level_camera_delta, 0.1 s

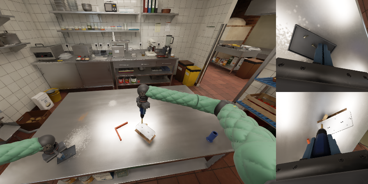R 39 566 523, 0 100 0, 59 0 -80, 32. L -540 763 268, 0 100 0, -65 0 -76, 2. Camera 1539, 0 58 82, 100 0 0

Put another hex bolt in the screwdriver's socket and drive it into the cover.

R501505500500500500490 L500500500500500500499
